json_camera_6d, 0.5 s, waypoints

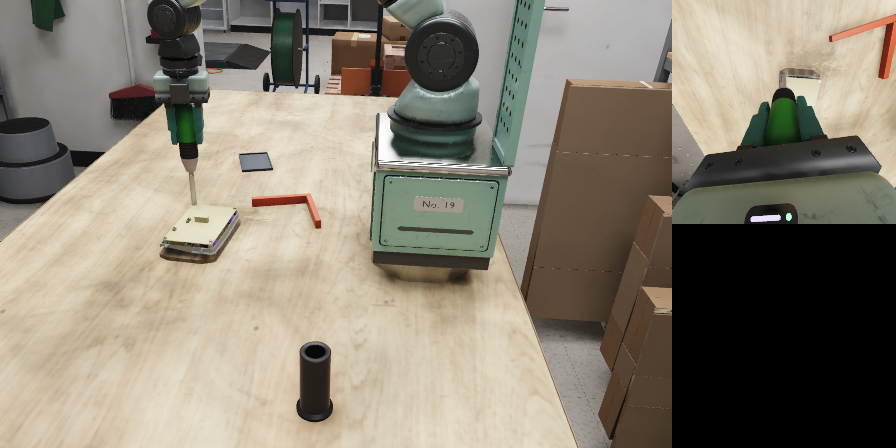R -289 -170 1099, -3 88 47, 99 -3 11, 36. Camera 563, 3 -88 -47
{"arm": {"position": [-0.289, -0.170, 1.099], "rotation": [-0.107, -0.470, 0.876, 0.994, -0.028, 0.106], "gripper": 0.036}}

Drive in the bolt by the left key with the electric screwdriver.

{"arm": {"position": [-0.287, -0.165, 1.102], "rotation": [-0.105, -0.471, 0.876, 0.994, -0.027, 0.105], "gripper": 0.026}}
